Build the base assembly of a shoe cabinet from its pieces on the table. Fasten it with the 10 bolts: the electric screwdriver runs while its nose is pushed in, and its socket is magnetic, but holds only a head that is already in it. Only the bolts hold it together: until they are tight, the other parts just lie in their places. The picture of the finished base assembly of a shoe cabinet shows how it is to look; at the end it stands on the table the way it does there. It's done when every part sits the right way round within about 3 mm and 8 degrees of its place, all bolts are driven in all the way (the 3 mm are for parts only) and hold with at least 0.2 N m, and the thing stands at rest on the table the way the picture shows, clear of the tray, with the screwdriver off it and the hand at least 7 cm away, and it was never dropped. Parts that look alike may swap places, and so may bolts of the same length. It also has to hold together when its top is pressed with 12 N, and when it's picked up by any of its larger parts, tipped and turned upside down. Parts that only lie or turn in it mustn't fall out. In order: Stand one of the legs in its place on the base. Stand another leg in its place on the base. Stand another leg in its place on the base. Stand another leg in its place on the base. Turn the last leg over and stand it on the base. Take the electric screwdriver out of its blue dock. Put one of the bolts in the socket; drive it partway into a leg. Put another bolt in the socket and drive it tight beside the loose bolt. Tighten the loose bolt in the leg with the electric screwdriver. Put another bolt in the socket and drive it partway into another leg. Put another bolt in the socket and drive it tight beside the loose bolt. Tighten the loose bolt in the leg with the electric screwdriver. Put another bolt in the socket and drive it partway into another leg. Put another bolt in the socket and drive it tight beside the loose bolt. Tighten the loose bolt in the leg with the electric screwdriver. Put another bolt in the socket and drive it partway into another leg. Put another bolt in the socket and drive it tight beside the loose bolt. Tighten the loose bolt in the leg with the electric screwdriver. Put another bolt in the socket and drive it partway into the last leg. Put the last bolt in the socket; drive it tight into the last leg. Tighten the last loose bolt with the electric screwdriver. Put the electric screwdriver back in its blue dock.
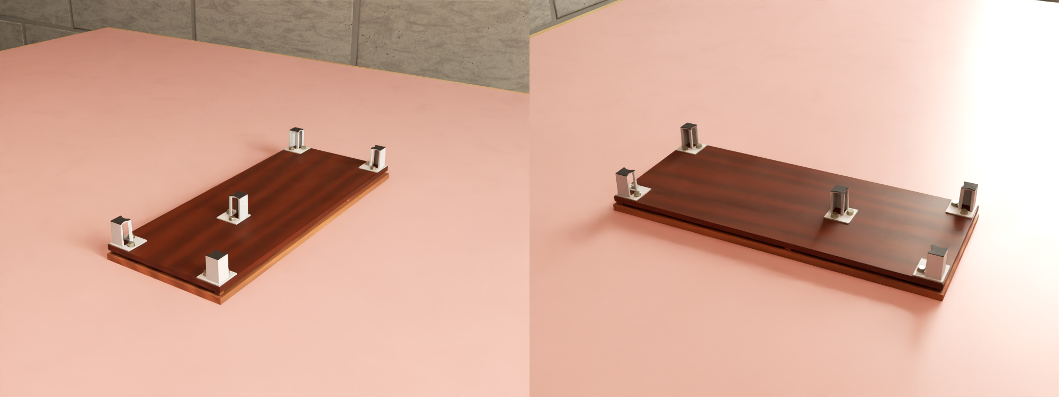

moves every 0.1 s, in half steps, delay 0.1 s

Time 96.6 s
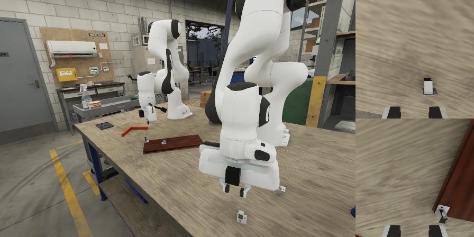C518 R448582487498600498543499410030e479445559 L530589347494599489588500452030e577455415

R428492582501480503500
R425492583501480503500
R426494581501480503500
R426496578499480502500
R424496577500482500500
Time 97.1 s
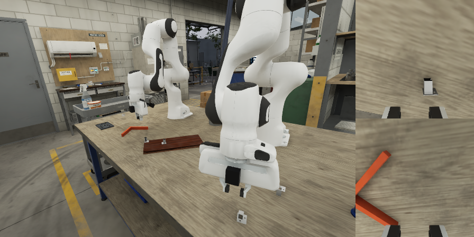C518 R429580509497600497561500420030e474442570 L530589347494599489588500452030e577455415

R423496579502482501500
R425496583501480503500
R429496587499480502500
R435496589499482502500
R443500592501482503500
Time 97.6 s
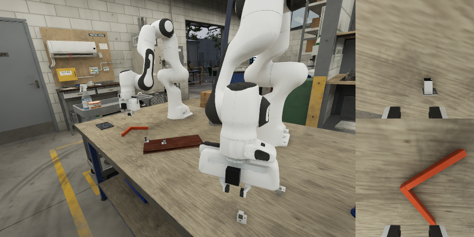C518 R410578530497600495574499433030e471442577 L530589347494599489588500452030e577455415

R452502595501480503500
R456502598499480502500
R457502599499482502500
R458504602501482503500
R460504603501482503500
